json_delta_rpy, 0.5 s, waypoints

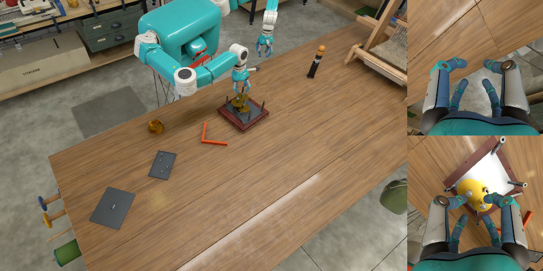R 446 -4 923, 14 12 -98, 2 -99 -12, 44, tips 0 -29 123, 29 0 123, 0 29 123, -29 0 123. L 355 320 926, 1 1 -100, -3 -100 -1, 44, tips 0 28 123, 29 0 123, 0 -29 123, -29 0 123. Base. Camera 1003 -898 1845, -42 45 -79, 73 68 0

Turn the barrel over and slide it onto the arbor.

{"right": {"position": {"x": -2.9, "y": -47.7, "z": -0.8}, "rotation": {"roll": 0.0, "pitch": 0.0, "yaw": -5.1}, "thumb": {"thumb_x": 0.0, "thumb_y": -0.1, "thumb_z": 0.0}, "index": {"index_x": 0.1, "index_y": 0.0, "index_z": -0.1}, "middle": {"middle_x": 0.0, "middle_y": 0.1, "middle_z": 0.0}, "ring": {"ring_x": -0.3, "ring_y": 0.0, "ring_z": -0.1}}, "left": {"position": {"x": 28.4, "y": -40.5, "z": -0.3}, "rotation": {"roll": 0.0, "pitch": 0.2, "yaw": -5.1}, "grip": 0.34, "thumb": {"thumb_x": 0.0, "thumb_y": -0.1, "thumb_z": 0.0}, "index": {"index_x": 0.1, "index_y": 0.0, "index_z": -0.1}, "middle": {"middle_x": 0.0, "middle_y": -0.1, "middle_z": -0.1}, "ring": {"ring_x": -0.1, "ring_y": 0.0, "ring_z": -0.1}}, "base": {"forward": 2.1, "left": 10.8, "turn_left": -13.3}}
